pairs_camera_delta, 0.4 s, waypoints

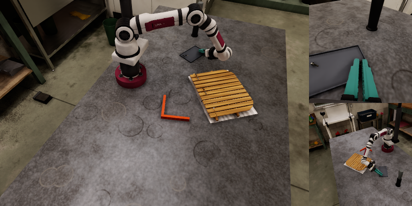R 296 -329 1172, -25 -33 91, 96 -23 18, 6. Camera 745, 0 -61 -79

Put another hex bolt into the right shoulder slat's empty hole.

position x=+3 y=-5 z=-14 rotation rx=-0.2 ry=+0.8 rz=-1.8 grip=-6
